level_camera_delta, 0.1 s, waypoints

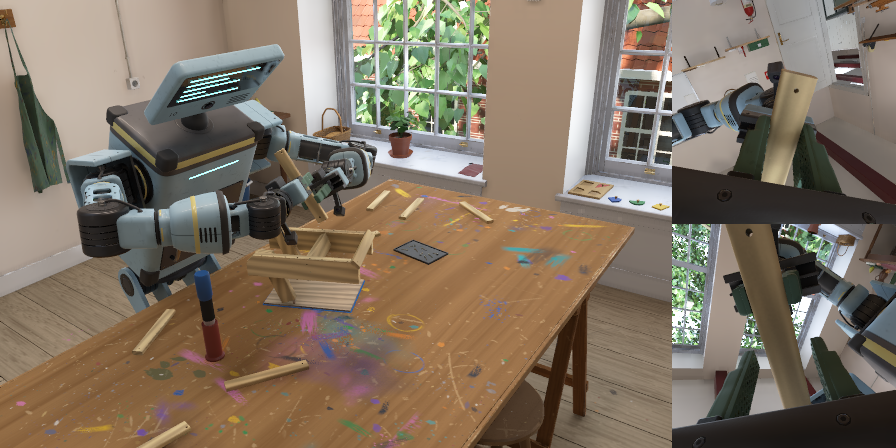R -115 472 1318, 28 0 96, -83 50 24, 50. L -85 519 1322, -29 0 -96, 83 -50 -25, 27. Base. Camera 868, -2 40 92, 100 6 0

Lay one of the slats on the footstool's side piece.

R498500495499499499500 L502500505499500499474 B500500500
